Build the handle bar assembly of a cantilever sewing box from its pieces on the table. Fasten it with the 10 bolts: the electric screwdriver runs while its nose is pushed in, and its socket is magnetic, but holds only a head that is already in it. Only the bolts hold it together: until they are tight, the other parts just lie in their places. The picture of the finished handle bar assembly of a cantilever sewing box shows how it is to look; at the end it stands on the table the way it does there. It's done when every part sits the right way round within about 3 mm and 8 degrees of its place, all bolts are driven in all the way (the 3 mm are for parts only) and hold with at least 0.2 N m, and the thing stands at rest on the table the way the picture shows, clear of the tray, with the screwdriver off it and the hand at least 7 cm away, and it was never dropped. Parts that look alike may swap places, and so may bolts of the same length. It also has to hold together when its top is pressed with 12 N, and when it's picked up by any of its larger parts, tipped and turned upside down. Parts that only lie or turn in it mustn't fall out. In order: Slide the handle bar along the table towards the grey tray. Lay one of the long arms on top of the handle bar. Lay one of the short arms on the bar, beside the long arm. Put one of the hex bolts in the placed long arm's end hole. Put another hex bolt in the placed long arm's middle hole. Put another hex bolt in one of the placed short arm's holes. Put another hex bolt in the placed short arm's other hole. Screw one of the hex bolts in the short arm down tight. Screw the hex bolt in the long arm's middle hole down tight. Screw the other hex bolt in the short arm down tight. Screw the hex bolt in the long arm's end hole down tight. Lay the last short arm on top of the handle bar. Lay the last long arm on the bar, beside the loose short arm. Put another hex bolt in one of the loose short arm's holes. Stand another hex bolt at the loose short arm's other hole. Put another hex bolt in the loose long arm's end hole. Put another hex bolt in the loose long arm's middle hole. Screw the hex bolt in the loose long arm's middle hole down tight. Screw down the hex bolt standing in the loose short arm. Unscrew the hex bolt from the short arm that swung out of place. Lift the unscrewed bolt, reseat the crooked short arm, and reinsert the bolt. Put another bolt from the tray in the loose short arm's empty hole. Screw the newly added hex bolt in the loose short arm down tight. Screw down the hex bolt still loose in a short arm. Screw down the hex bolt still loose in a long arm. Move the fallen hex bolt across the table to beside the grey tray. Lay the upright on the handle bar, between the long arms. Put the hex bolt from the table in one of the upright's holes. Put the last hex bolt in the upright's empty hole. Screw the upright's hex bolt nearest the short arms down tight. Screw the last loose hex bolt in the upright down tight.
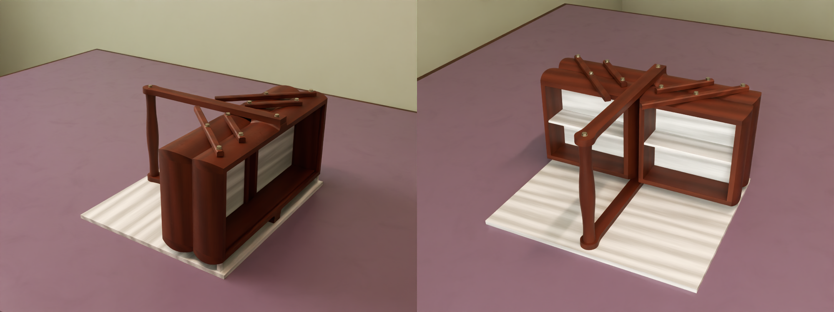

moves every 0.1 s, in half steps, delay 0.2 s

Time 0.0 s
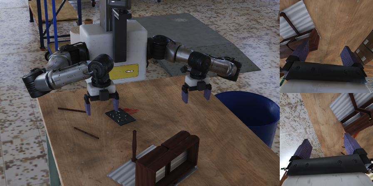C527 R475702605504600501593496535094e407690640 L570720668498600498593503536094e615710727

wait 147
L498500499500502500466
L488504495500508500500e498490496
L474508490500518500500e496478489
L452512485500534500500e490466478
L432518477500548500500e481456464
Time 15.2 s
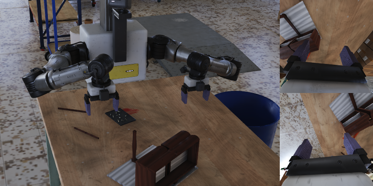C527 R475703605504600501593496535094e407689640 L566722667498600498596503526077e615708726

Re500500500 L417520470500556500500e473448452
L413526466500560500500e464456444
L412524467500562500500e454478438
L407520466499562502500
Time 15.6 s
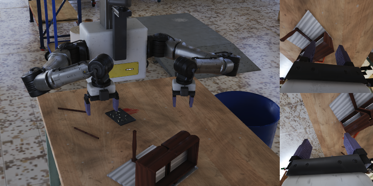C527 R474703605504600501593496535094e407690639 L550726661498600500599502490060e609698716

L407526463499562502500
L409522465499562502500
L410528469500560500500
L412526470500560500500
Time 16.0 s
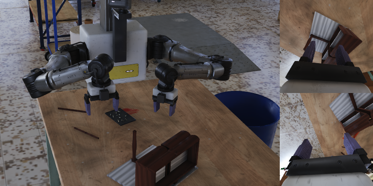C527 R475702605504600501593496535094e407690639 L529731654497600501584503445060e596699702

L416522471500558500500e433504452
L425518474499552502500
L438514480499542502500
L452514485500534500500
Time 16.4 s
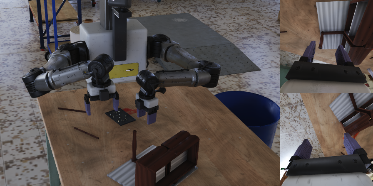C527 R474702605504600501593496535094e406688639 L509736647497600502550503413060e581701691

L467508489500522500500
L480506493500512500500
L493502496500506500500
hold
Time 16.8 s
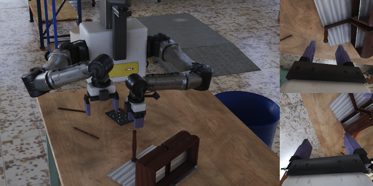C527 R474702605504600501593496535094e406689639 L503738645498600503537503407060e574702687

hold
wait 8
L500502500
L500510500
L499518502
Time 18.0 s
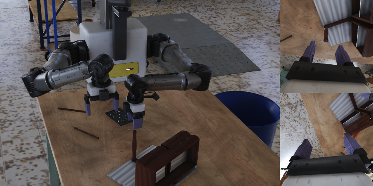C527 R475702605504600501593496535094e406689639 L503738645498600503536503407060e574702687

L499528502
L499534502
L499534502
L500534500
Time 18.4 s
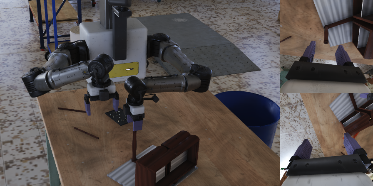C527 R475702605504600501593496535094e406689639 L502743646498600503536503407060e574705687

L500534500
L500532500
L500524500
L500516500
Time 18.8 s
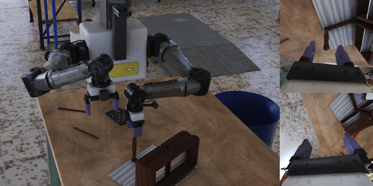C527 R475702605504600501593496535094e406689639 L502751646498600503536503407060e573710688

hold
hold
hold
hold
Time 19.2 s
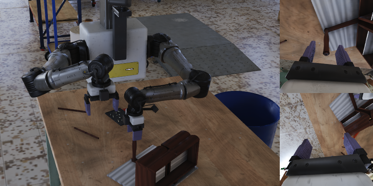C527 R475702605504600501593496535094e406689639 L502753646498600503536503407060e573711688

hold
L500500500500500500460
L500500500500500500460
L500500500500500500460
L500500500500500500460
L500500500500500500460
L500500500500500500460
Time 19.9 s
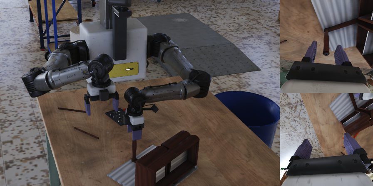C527 R475702605504600501593496535094e406689639 L502753646498600503536503407039e574711688

hold
hold
hold
hold
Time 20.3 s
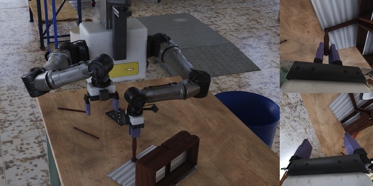C527 R475702605504600501593496535094e406689639 L502753646498600503536503407016e573711688

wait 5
L500500500
L499500507500502500500
L497500519500504500500
L494500534500508500500
L490500547500510500500
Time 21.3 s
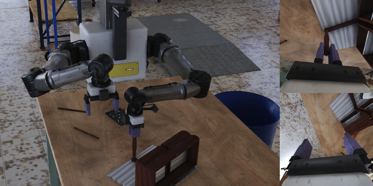C527 R475702605504600501593496535094e406689639 L502753647498600503535503406016e574711688

L488500553500510500500
L486500555500510500500
L488500553502510501500
L488500553502510501500
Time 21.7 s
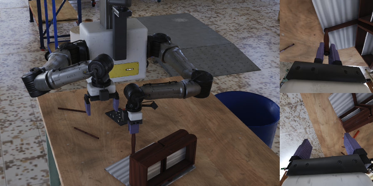C527 R475702605504600501593496535094e406689639 L500753656499600502528502404016e576712689

L489500552502508501500e506496502
L488500550502508501500
L489500552500508500500
L489500552501508498500
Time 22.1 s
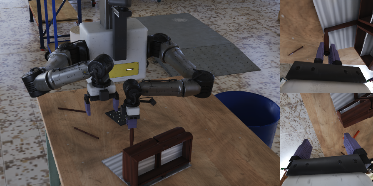C527 R475702605504600501593496535094e406689639 L498753668498600502520502402016e578712690

L490500550501508498500
L489500552502508501500
L489500552502508501500
L489500552500506500500
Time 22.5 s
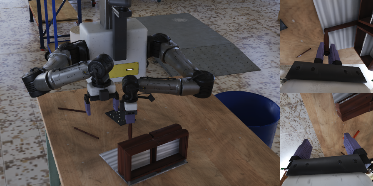C527 R475702605504600501593496535094e406689639 L496753677499600502515502401016e578713690

L488500550500506500500
L488502550502506501500
L490502547502506501500
L490502545500506500500
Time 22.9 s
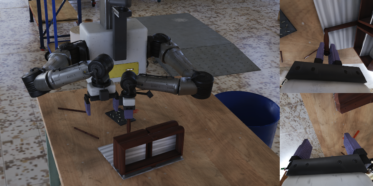C527 R475702605504600501593496535094e406689639 L494753688498600502509502400016e577714690

L493502539501506498500
L493502529
L497502519
hold
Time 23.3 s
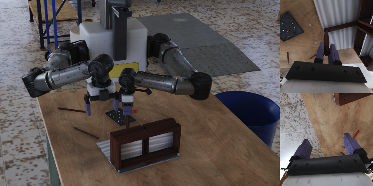C527 R475702605504600501593496535094e406689639 L493753694499600502506502400016e575714689

hold
hold
hold
L499502507502500501534
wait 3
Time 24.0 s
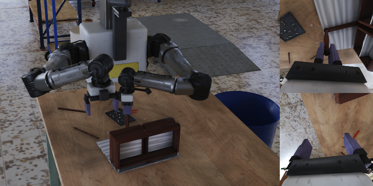C527 R475702605504600501593496535094e406689639 L493753695499600503506503400021e575715689

hold
hold
hold
hold
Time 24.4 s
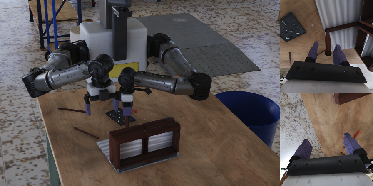C527 R475702605504600501593496535094e406689639 L493753695499600503506503400050e575715689

hold
hold
hold
hold
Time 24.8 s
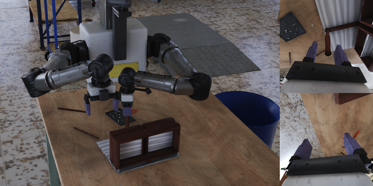C527 R475702605504600501593496535094e406689639 L493754696499600503506503400050e575715689

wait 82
L500498500
L498488499
L498472499
L500450500
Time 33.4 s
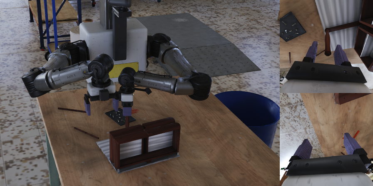C527 R475702605504600501593496535094e406689639 L493753695499600503506503400050e575714689

L500438500
L501446498
L500462500
L500482500
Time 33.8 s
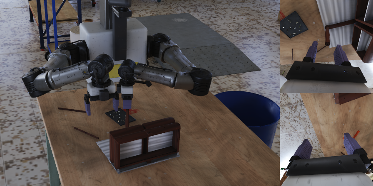C527 R475702605504600501593496535094e406689639 L493741695499600503506503400050e574706688

L500496500
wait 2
L500500500
hold
B500499501
B500497506
B500492514
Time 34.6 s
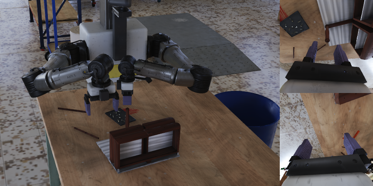C527 R475702605504600501593496535094e406689639 L493739695499600503506503400050e574705687

B500486522
B499480531
B499475539
B498469547
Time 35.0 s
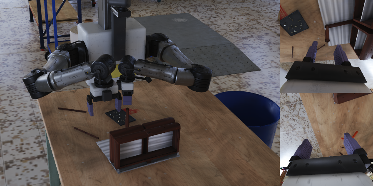C527 R479702604504600501591496541094e409689634 L492739695498600503512503401050e573705692

B496464554
B495460560
B492456566
B488452571
